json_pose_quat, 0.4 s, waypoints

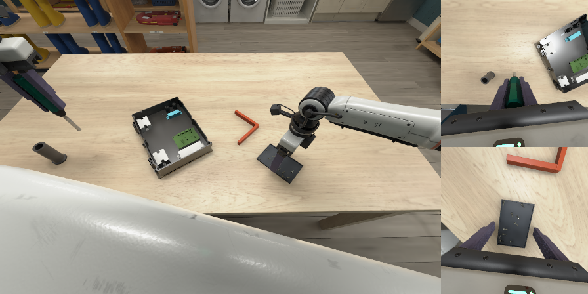R 478 -129 39, 0 -1 -100, 88 -48 1, 107. L 369 575 232, 0 1 -100, 41 -91 -1, 29. Base. Camera 138 17 568, 53 13 -84, 24 -97 0
{"right": {"position": [0.478, -0.129, 0.039], "rotation": [0.003, 0.860, 0.510, 0.000], "gripper": 0.107}, "left": {"position": [0.369, 0.575, 0.232], "rotation": [0.003, -0.977, -0.211, -0.001], "gripper": 0.029}, "base": [0.000, 0.000, 0.000]}

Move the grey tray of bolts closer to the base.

{"right": {"position": [0.481, -0.130, 0.055], "rotation": [0.002, 0.810, 0.586, -0.003], "gripper": 0.067}, "left": {"position": [0.414, 0.486, 0.241], "rotation": [-0.001, -0.977, -0.211, -0.002], "gripper": 0.000}}
